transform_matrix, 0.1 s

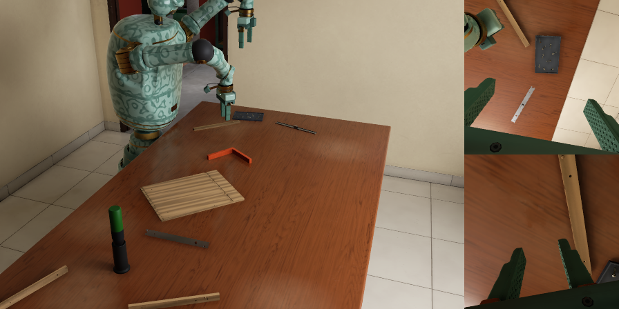R 405 23 72, 0 0 -100, -67 74 0, 42. L 441 191 377, 0 0 -100, 0 100 0, 110. Base. Camera 1132 -1957 937, -30 84 -45, 94 33 1
right matrix: -0.741 -0.671 -0.002 0.405 -0.671 0.741 0.000 0.023 0.001 0.001 -1.000 0.072; gripper: 0.042
left matrix: -1.000 -0.001 0.000 0.441 -0.001 1.000 -0.001 0.191 0.000 -0.001 -1.000 0.377; gripper: 0.110
base: 0.000 0.000 0.000

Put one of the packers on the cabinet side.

right matrix: -0.742 -0.671 -0.002 0.404 -0.671 0.742 0.000 0.027 0.001 0.001 -1.000 0.070
left matrix: -1.000 -0.001 0.000 0.441 -0.001 1.000 -0.001 0.190 0.000 -0.001 -1.000 0.377
